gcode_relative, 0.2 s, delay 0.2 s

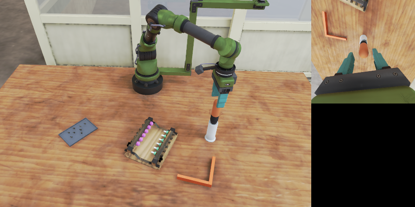R 365 305 236, 0 -1 -100, -99 -17 0, 56. Camera 1109 109 884, -74 -4 -68, -6 100 0

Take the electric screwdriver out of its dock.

G91 G1 X0.0 Y0.6 Z-12.4 A0.2 B0.1 C0.1 S55.5
